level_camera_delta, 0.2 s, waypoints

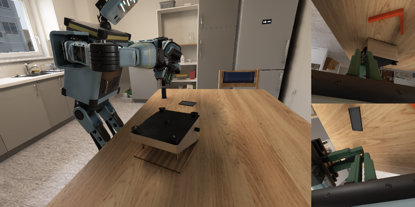R 55 194 942, 28 76 59, -33 65 -68, 6. L 65 208 965, -29 74 -60, 90 0 -43, 12. Base. Camera 419, -2 34 94, 100 7 0

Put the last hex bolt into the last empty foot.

R500500500500500500494 L502495504 B500500500
